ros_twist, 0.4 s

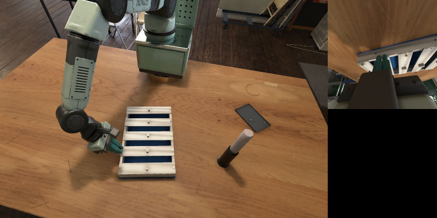R 553 -54 56, -7 42 -91, -99 -16 0, 6. Camera 777 154 651, -61 -11 -79, -22 97 4

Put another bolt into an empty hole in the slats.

twist: {linear: {x: 0.000, y: 0.006, z: 0.000}, angular: {x: 0.00, y: 0.00, z: 0.00}}
gripper: {position: 0.000}
